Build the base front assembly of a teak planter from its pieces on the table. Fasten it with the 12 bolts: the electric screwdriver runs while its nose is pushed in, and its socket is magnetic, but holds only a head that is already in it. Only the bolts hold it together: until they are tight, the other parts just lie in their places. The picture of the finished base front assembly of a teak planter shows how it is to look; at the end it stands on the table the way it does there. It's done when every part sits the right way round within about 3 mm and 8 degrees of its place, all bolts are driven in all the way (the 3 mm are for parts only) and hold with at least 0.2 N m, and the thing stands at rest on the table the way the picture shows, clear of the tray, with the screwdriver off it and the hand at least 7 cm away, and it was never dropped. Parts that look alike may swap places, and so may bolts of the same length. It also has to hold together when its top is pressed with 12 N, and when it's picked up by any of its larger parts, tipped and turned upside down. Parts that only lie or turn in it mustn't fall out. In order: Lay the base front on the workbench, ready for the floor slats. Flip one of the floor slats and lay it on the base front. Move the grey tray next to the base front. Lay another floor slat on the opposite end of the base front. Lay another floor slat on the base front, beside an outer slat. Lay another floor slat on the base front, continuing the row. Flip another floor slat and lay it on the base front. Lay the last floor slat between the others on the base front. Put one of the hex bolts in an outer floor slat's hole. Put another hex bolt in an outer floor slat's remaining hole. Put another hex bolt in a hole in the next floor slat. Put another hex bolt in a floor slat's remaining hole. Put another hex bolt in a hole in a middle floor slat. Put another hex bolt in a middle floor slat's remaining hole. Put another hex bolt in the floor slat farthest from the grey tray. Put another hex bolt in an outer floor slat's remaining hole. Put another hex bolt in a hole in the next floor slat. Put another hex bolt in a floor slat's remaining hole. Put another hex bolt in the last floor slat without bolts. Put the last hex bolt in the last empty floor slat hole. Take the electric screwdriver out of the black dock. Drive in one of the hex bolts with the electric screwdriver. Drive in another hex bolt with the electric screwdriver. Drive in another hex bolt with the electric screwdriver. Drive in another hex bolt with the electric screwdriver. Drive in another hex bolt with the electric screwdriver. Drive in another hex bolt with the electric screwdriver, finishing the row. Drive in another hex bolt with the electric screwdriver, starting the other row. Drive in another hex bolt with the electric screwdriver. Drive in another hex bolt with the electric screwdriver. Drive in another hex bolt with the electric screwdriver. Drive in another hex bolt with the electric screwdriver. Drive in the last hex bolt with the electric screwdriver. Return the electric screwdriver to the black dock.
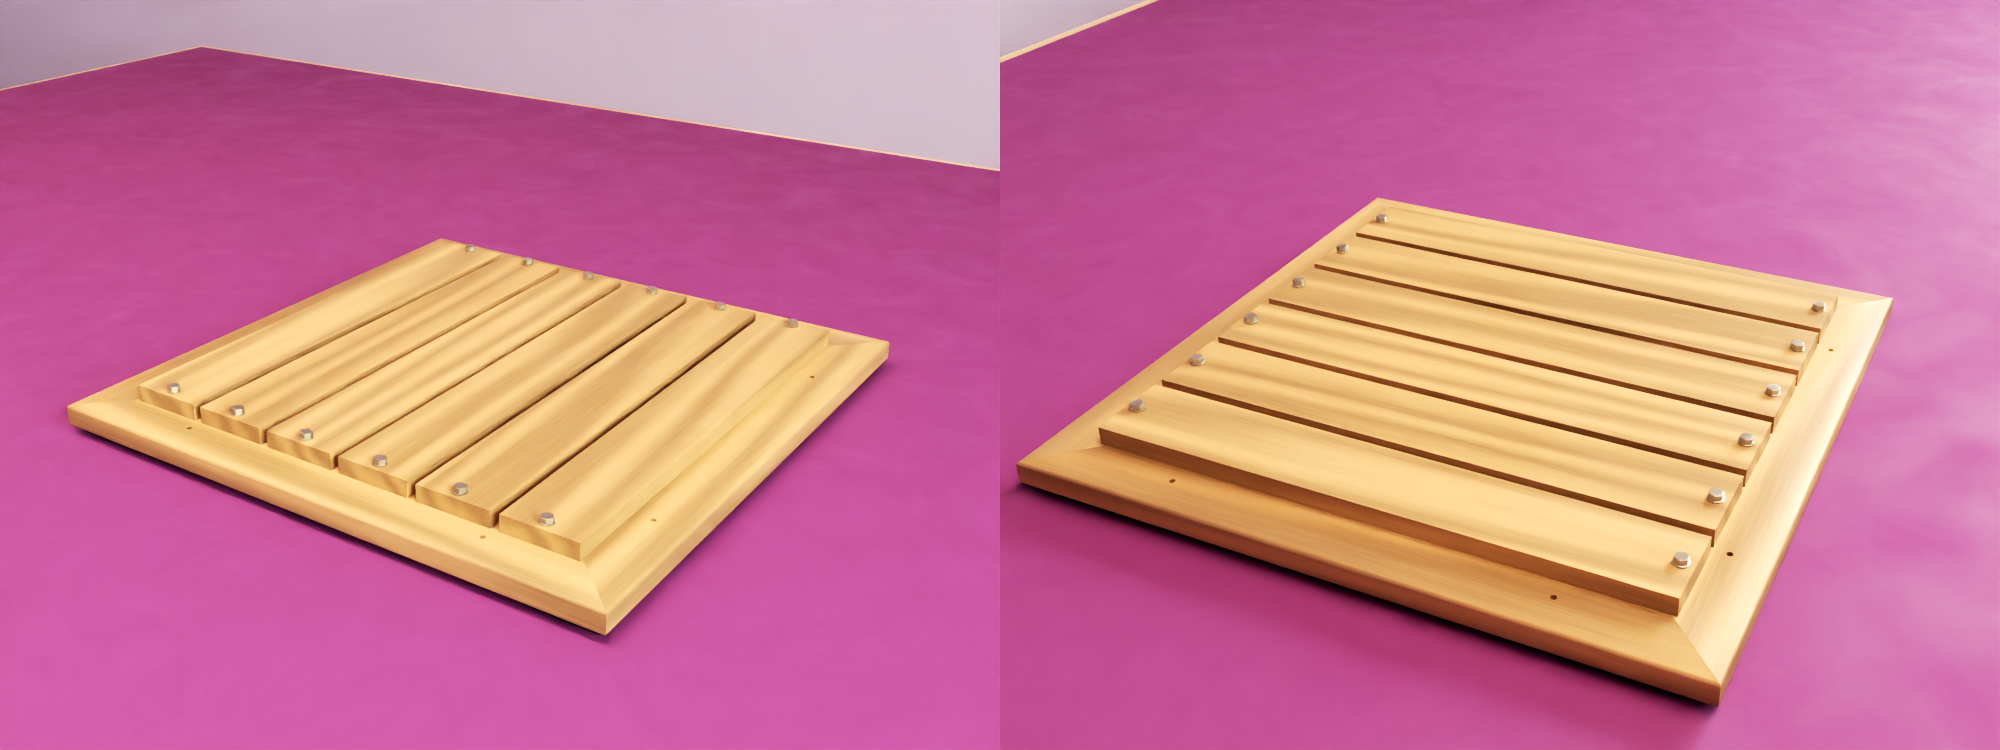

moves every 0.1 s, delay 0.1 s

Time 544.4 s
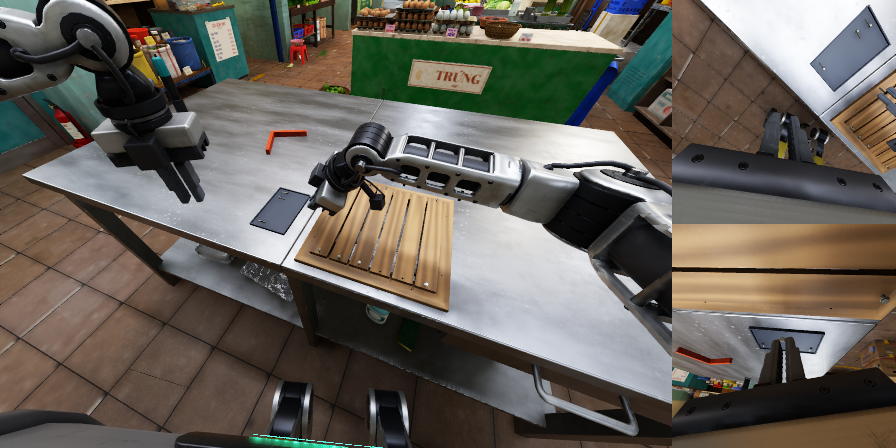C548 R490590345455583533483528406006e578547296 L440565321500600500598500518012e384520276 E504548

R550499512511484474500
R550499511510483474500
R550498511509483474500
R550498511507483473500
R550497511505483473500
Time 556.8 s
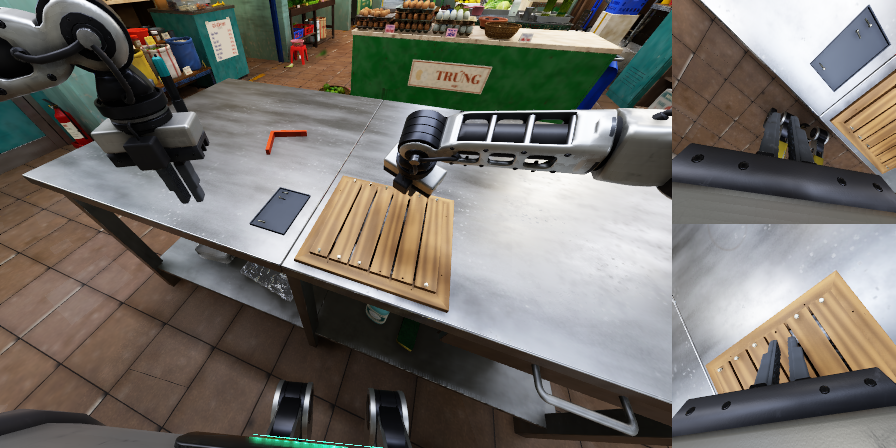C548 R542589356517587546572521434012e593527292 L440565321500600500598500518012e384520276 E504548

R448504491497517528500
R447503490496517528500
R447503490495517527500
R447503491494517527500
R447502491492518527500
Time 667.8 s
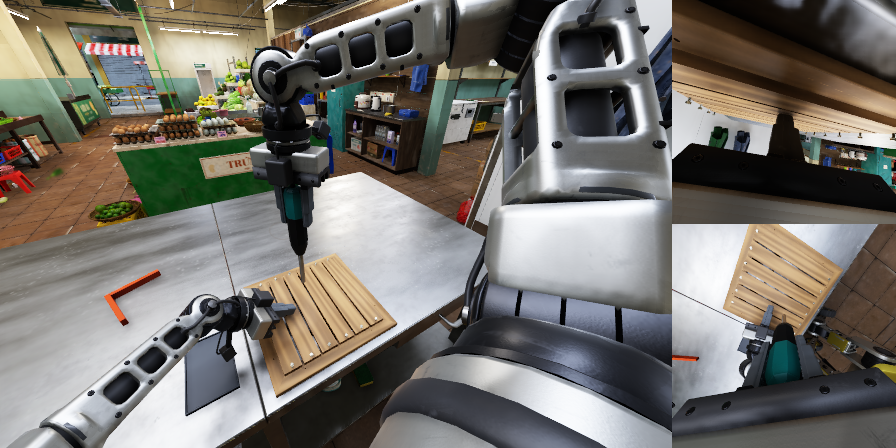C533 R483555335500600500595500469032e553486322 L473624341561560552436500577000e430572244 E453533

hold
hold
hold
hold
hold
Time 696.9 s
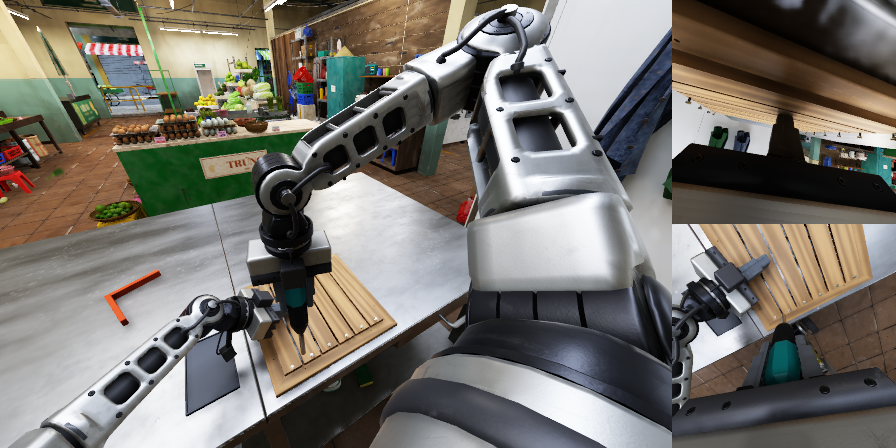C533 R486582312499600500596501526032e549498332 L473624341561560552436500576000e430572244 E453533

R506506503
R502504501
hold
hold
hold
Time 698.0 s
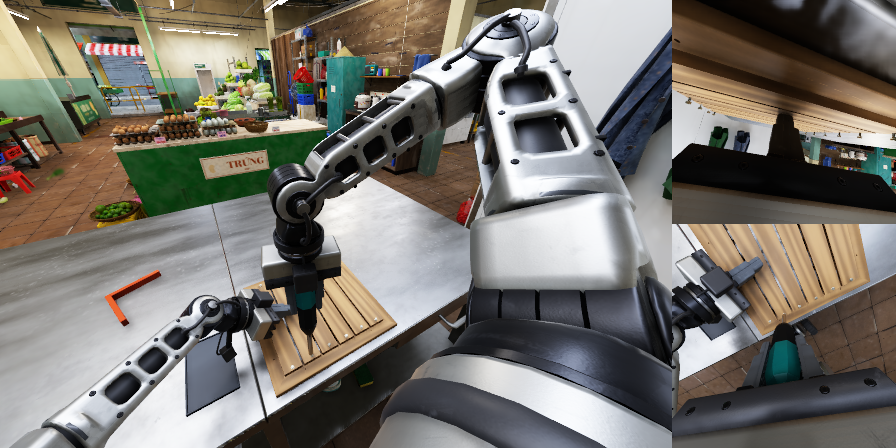C533 R488585313499600500596501526032e550497331 L473625341561560552436500576000e431572244 E453533

R500505500
R500505500
R500505501
R500505501
R500505500
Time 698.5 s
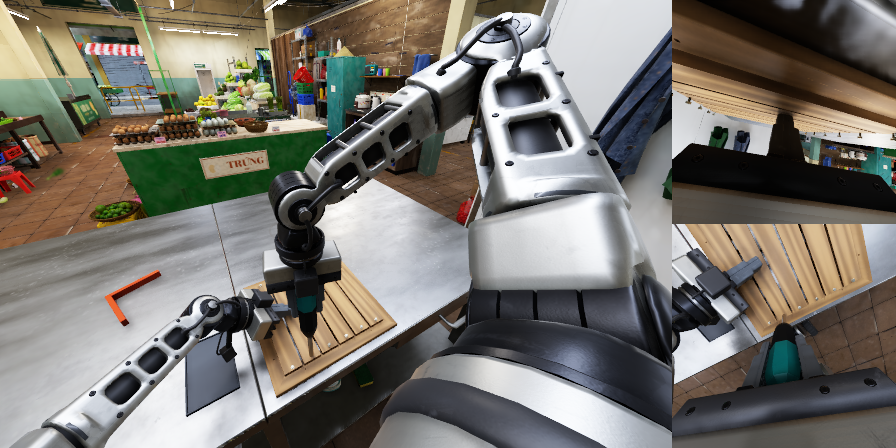C533 R488588313499600500596501526032e549498332 L473625341561560552436500576000e431572244 E453533

hold
hold
R501504500
hold
hold
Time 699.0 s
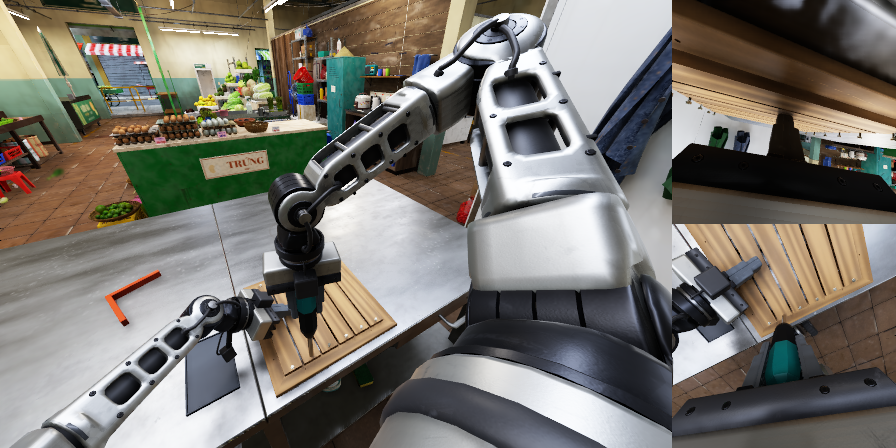C533 R488588313499600501596501526032e548498332 L473625341561560552436500576000e431572244 E453533

R500504501
hold
hold
R501504500
hold
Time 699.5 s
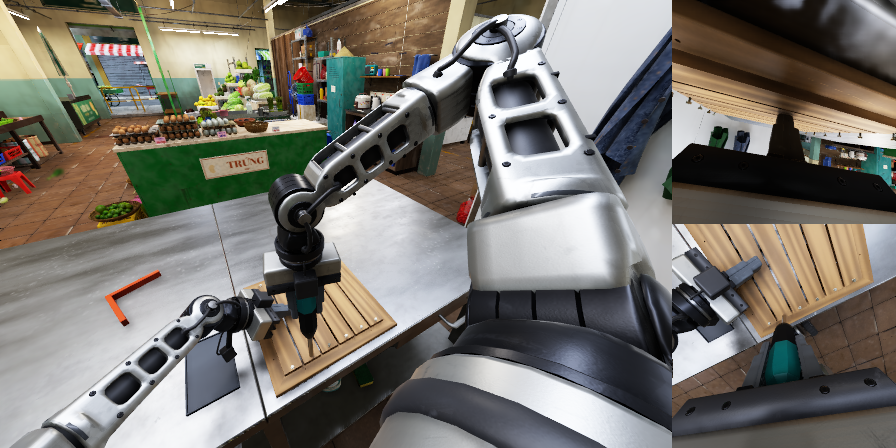C533 R488588313499600500596500526032e548498332 L473625341561560552436500576000e431572244 E453533

hold
hold
hold
hold
hold
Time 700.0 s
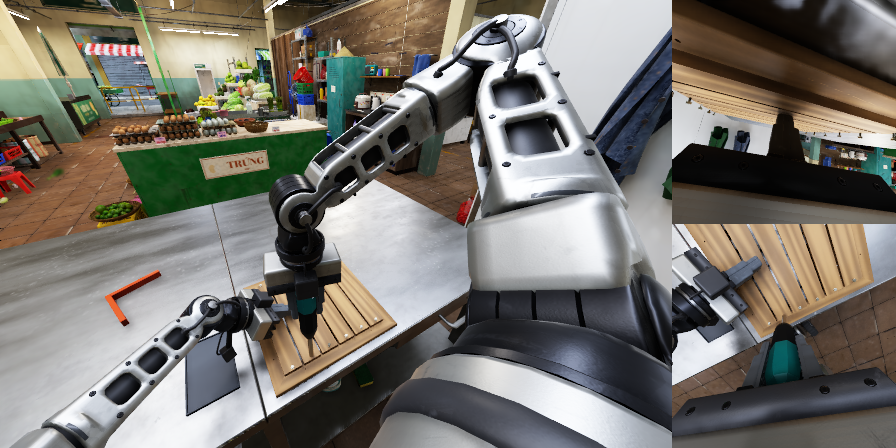C533 R488589313499600501596501526032e548498332 L473625341561560552436500576000e431572244 E453533

hold
hold
R500504500
hold
hold
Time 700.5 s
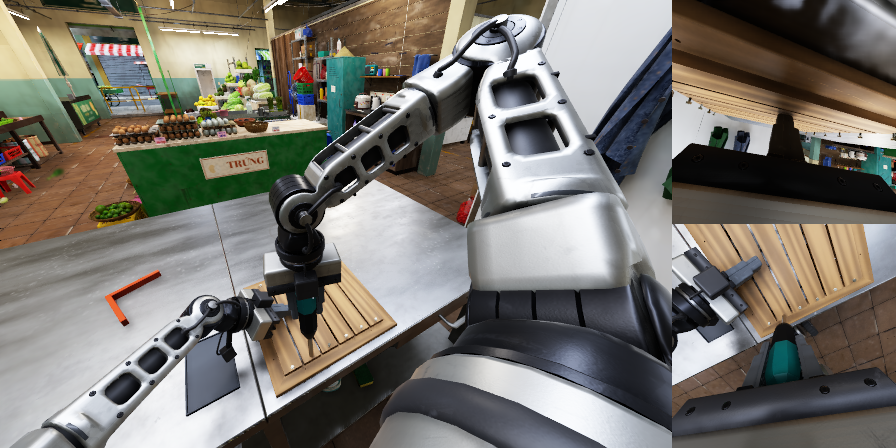C533 R488589313499600501596500526032e547498332 L473625341561560552436500576000e431572244 E453533

hold
hold
R501504501
hold
hold
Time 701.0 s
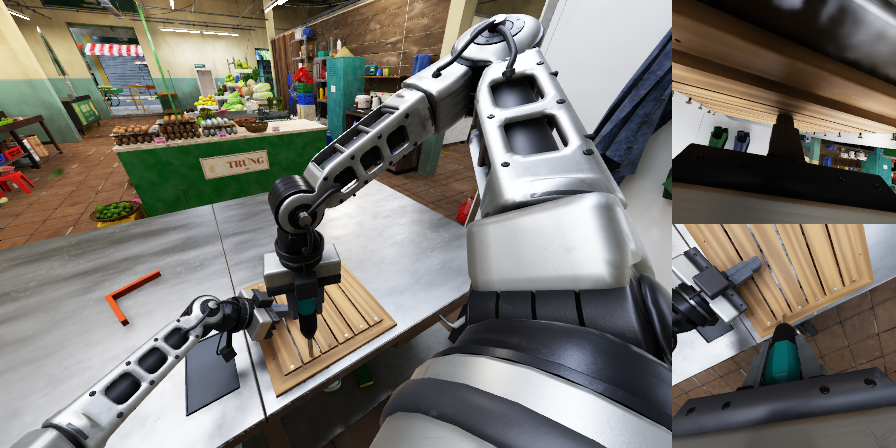C533 R488589313499600501596500526032e548498332 L473625341561560552436500576000e431572244 E453533

hold
hold
R500504500
hold
hold
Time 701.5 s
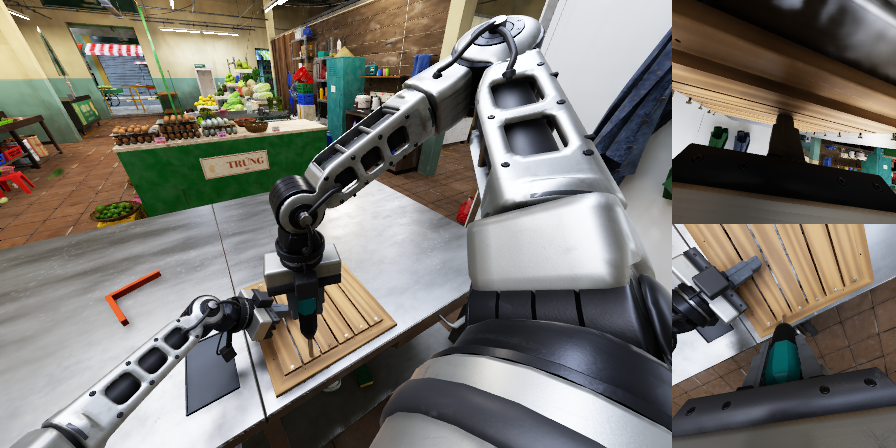C533 R488589313499600501596501526032e548498333 L473625341561560552436500576000e431572244 E453533

R501504501
hold
hold
R500504500
hold
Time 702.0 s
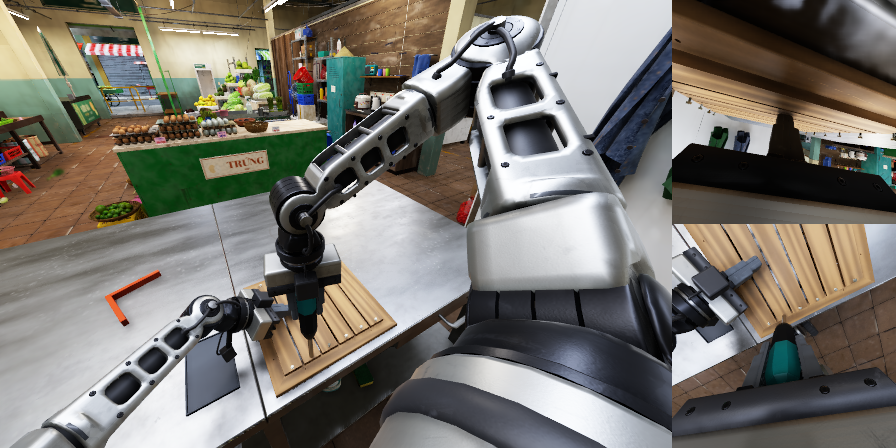C533 R488589313499600500596501526032e548498333 L473625341561560552436500576000e431572244 E453533

hold
hold
R501504501
hold
hold
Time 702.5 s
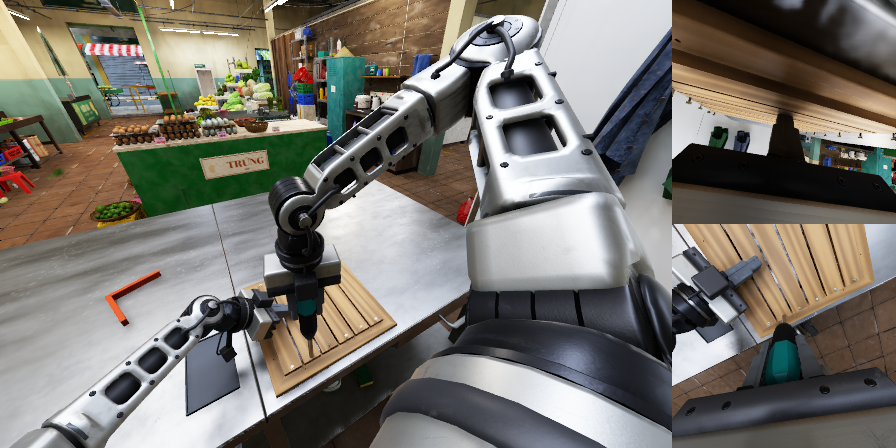C533 R488589313499600501596500526032e547498333 L473625341561560552436500576000e431572244 E453533

R500504500
hold
hold
hold
R501504500
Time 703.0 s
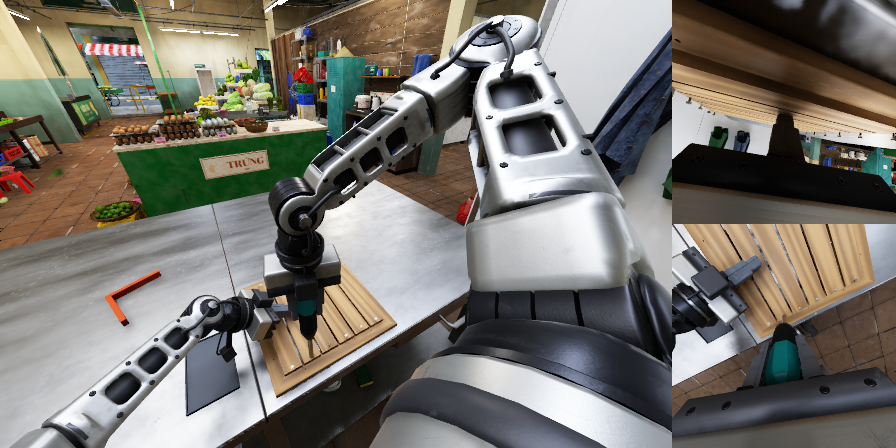C533 R488590313499600501596500526032e547498333 L473625341561560552436500576000e431572244 E453533

hold
hold
R500504501
hold
hold
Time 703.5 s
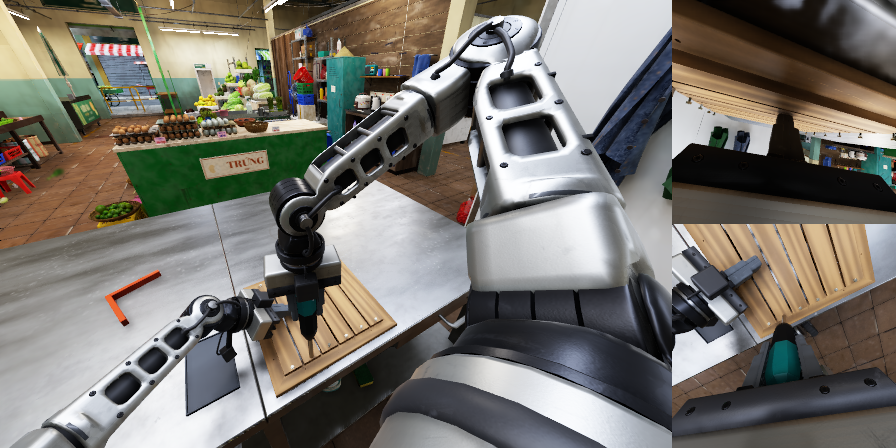C533 R488590313499600501596500526032e547498333 L473625341561560552436500576000e431572244 E453533

hold
hold
R501504500
hold
hold
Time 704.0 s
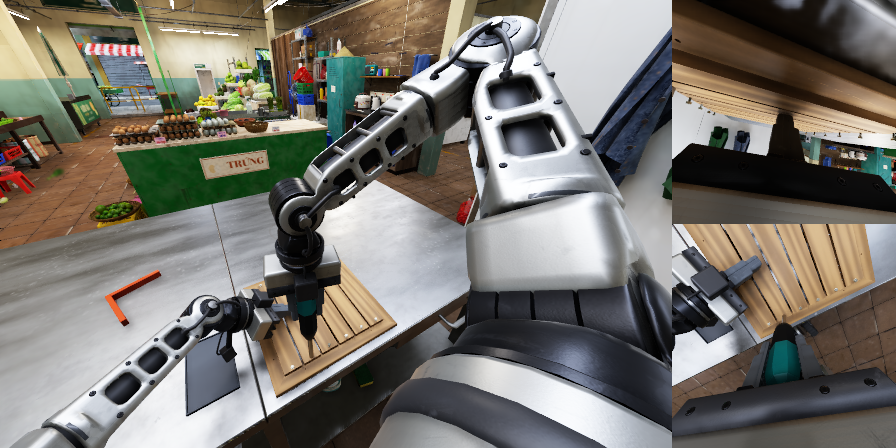C533 R488590313499600501596500527032e547498333 L473625341561560552436500577000e431572244 E453533

R501505500
hold
hold
hold
hold
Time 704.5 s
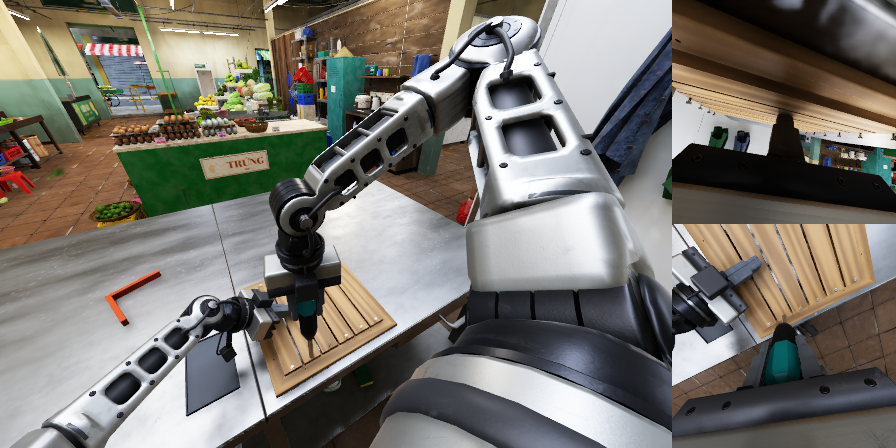C533 R488590313499600501596501526032e547498333 L473625341561560552436500576000e431572244 E453533

hold
hold
hold
hold
hold
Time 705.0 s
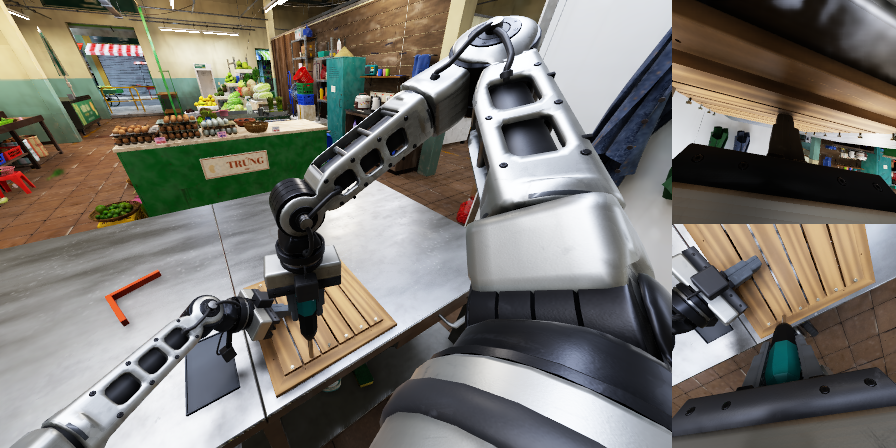C533 R488590313499600501596501526032e547498333 L473625341561560552436500576000e431572244 E453533

hold
hold
Re486480489
hold
hold
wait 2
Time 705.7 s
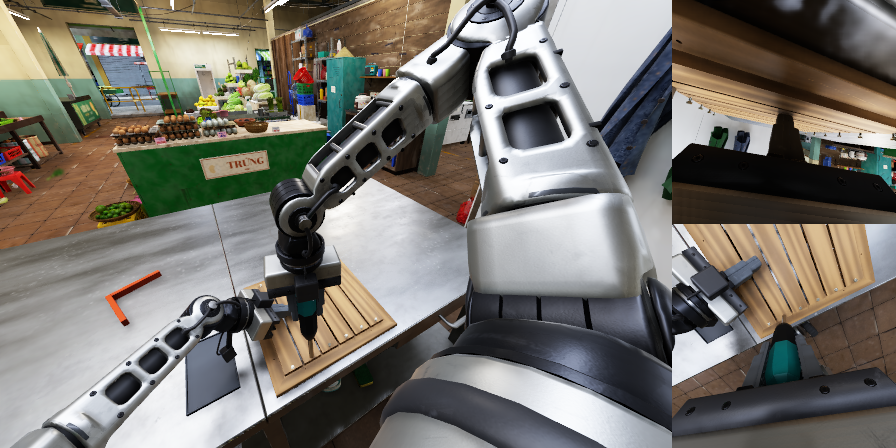C533 R488590313499600501596500527032e544493330 L473625341561560552436500577000e431572244 E453533

hold
hold
hold
hold
hold
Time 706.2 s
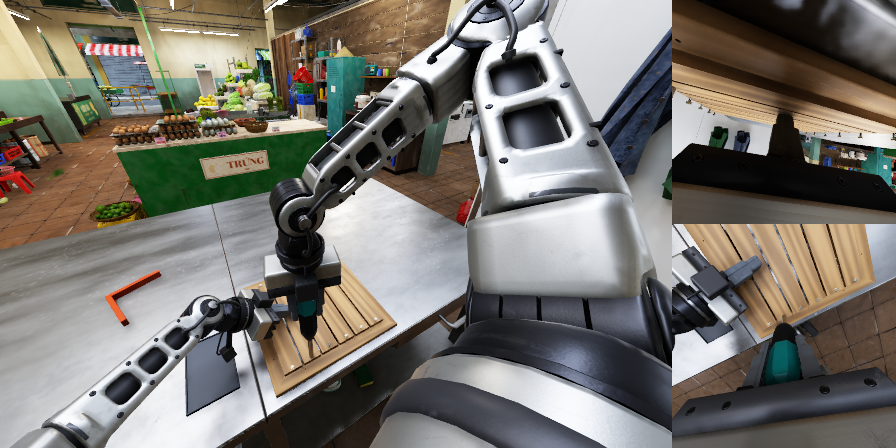C533 R488590313499600501596500527032e544493330 L473625341561560552436500576000e431572244 E453533

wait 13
R500504501
R500503501
R501500500
R501494500
R501488500
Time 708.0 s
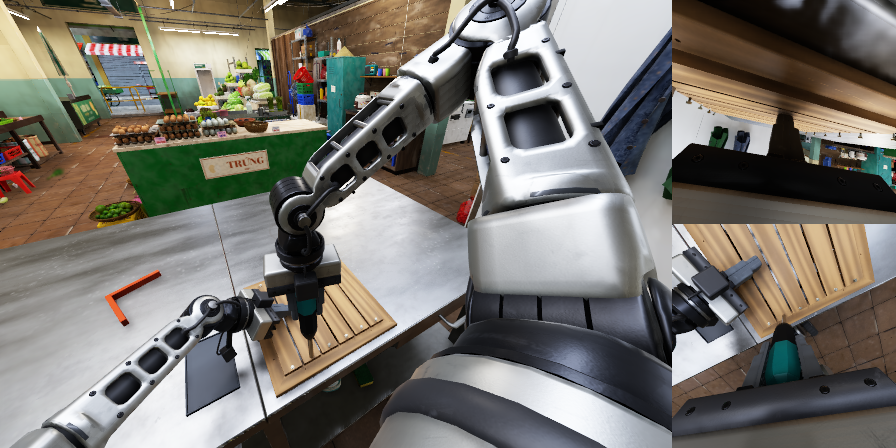C533 R488589313499600501596501526032e545493329 L473625341561560552436500577000e431572244 E453533

R500485500
R500484501
R505489503
R510494506
R516499509
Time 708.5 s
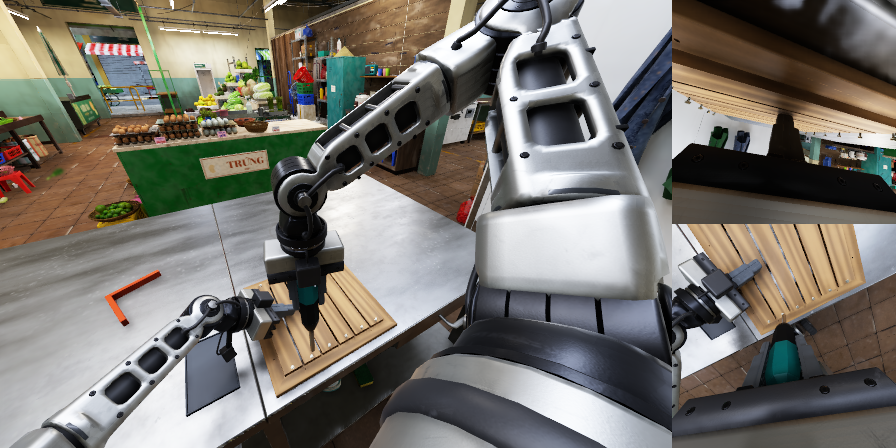C533 R490583314500600500596500526032e550492328 L473625341561560552436500577000e431572244 E453533

R518501511
R517503510
R512504507
R506503504
R502502501
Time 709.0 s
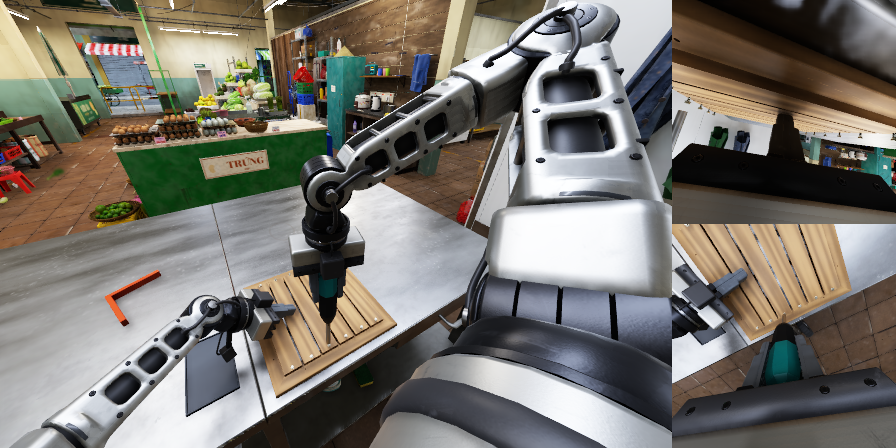C533 R497584318499600500596501526032e561496328 L473625341561560552436500576000e431572244 E453533

hold
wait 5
R499500500
R499502500
R499504501
R500505501
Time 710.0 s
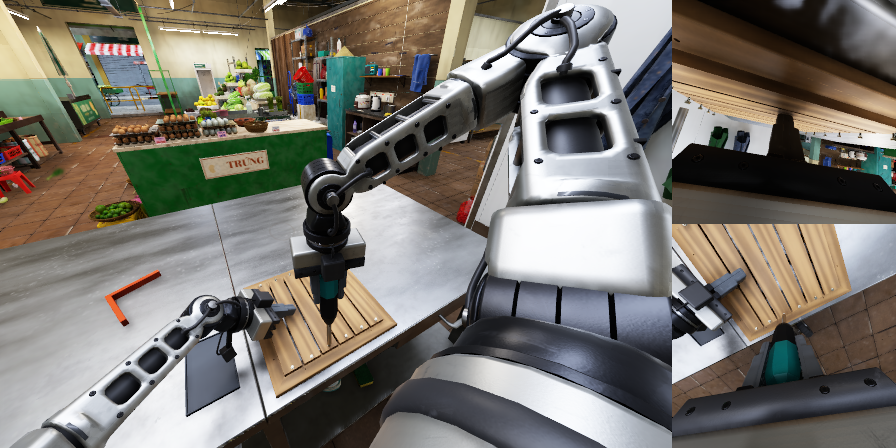C533 R497586318499600500596500526032e560497328 L473625341561560552436500576000e431572244 E453533

R500505500
R500505500
R500505500
R500504500
hold
